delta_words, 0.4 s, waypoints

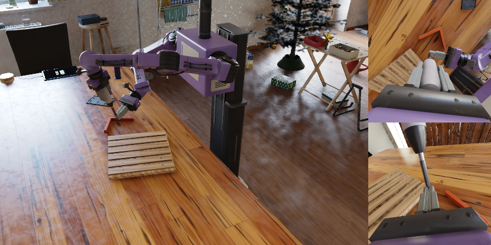R -329 893 1536, -53 38 -76, -82 1 57, 1. L -364 751 1486, 18 94 29, 53 -34 78, 37. Base. Camera 987, 0 52 86, 100 0 0

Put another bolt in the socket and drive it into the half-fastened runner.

R right 0 tipaway 0 open 15 L right 1 up 1 tipnear 1 tipright 1 close 9 B500500500
